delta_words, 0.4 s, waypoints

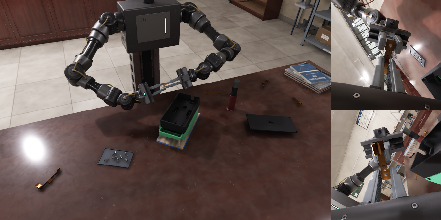R -14 750 1089, 92 -21 34, 37 75 -54, 18. L 11 724 1070, -92 21 -33, 37 76 -54, 7. Base. Camera 922, 0 64 77, 100 0 0

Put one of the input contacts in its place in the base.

R left 4 near 1 tipaway 0 open 14 L down 1 tipaway 0 close 7
